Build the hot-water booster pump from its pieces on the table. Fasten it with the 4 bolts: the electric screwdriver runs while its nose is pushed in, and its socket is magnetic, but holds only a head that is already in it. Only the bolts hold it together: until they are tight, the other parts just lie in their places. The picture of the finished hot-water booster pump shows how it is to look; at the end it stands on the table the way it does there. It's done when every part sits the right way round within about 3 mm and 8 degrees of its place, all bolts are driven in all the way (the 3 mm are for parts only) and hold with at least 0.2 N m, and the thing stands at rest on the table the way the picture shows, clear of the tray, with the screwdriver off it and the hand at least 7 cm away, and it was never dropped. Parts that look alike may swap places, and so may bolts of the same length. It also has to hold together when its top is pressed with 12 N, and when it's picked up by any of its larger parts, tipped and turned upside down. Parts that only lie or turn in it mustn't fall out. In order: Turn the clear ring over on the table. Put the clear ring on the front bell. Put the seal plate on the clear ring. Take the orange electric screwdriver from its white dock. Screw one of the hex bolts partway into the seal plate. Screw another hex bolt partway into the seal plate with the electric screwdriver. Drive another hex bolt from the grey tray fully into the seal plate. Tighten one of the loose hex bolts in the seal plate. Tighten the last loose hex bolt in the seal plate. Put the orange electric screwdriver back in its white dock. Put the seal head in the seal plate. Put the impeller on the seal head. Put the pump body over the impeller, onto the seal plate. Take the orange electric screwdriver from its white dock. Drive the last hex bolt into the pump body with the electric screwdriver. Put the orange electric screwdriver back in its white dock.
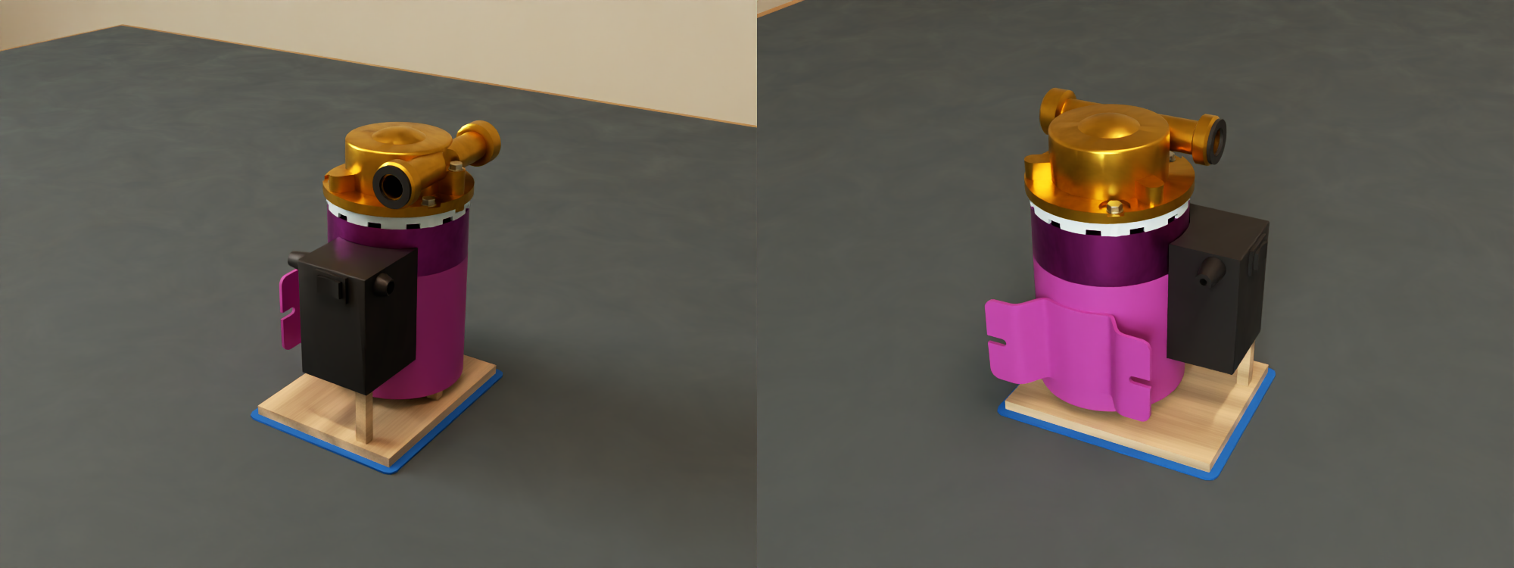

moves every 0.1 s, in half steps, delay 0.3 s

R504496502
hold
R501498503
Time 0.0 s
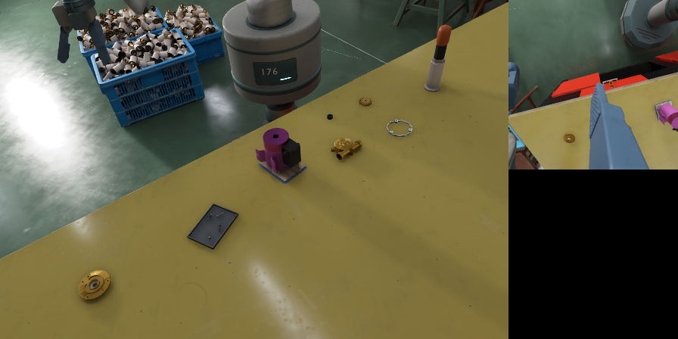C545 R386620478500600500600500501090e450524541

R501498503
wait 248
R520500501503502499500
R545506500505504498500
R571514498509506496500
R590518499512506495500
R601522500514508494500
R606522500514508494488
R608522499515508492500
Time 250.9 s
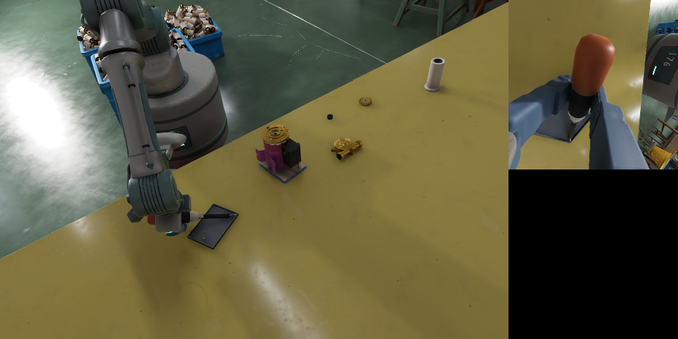C545 R430684402488586549497450587028e421571443

R501504498466486492500
R501504498466484492500
R499504497466484492500
R502504496469484491500
R502502496468486492500
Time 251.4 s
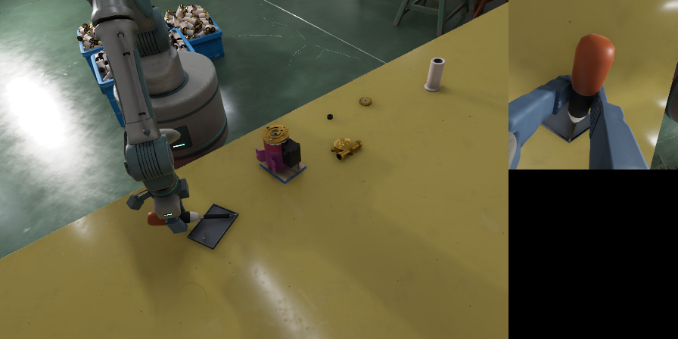C545 R430686401493598520482479596028e419557453

R501500498470486493500
R501500498471486494500
R496498498480490494500
R492494498492494498500
R486490497
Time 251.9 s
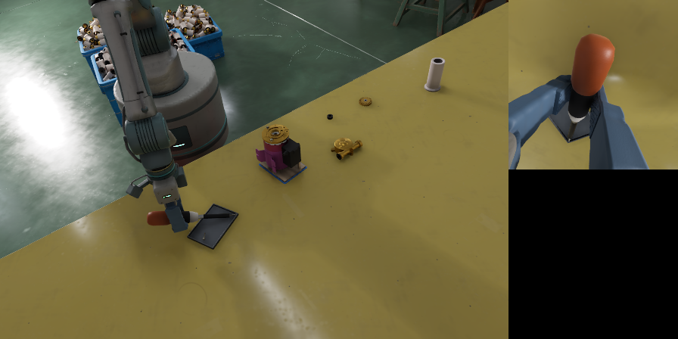C545 R430687399501599490471510595028e416548462

R482488495
R483490498
hold
hold
R499496502
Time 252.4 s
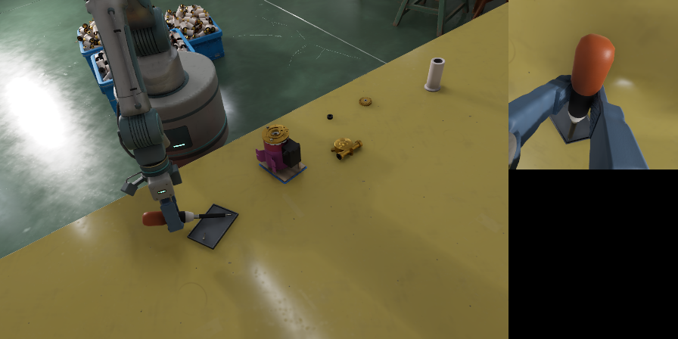C545 R427686398503599484467516593028e414546464

hold
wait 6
R502492501
R513480496495498504500
R529464488495498511500
R553456480491496518500
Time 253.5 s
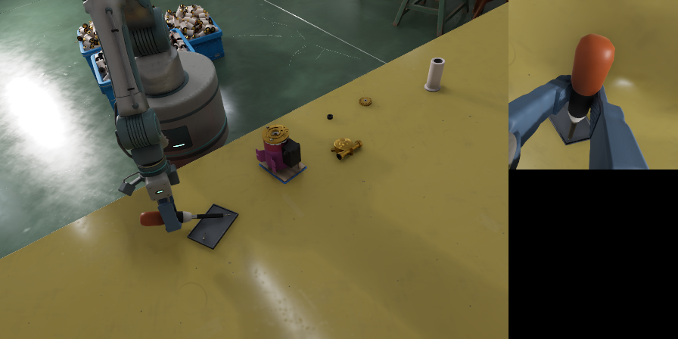C545 R426686398503599484467516593028e413546464

R572452474488494523500
R582450472487492525500
R584448476487492525500
R583448487485492524500
R582444502485492526500
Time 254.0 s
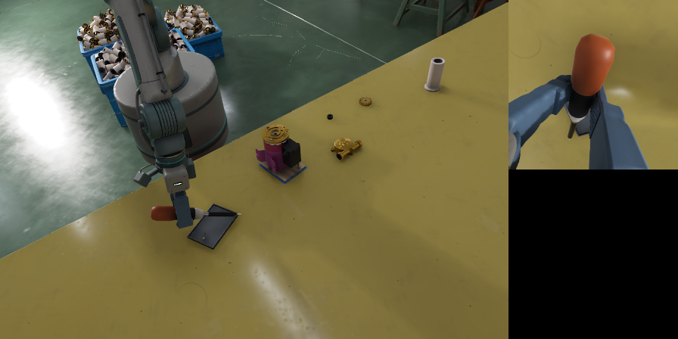C545 R437678394491597478462517591028e421545468

R579440516485492526500
R577438526487494525500
R569438536487494525500
R566438543487492525500
R564436551487492525500
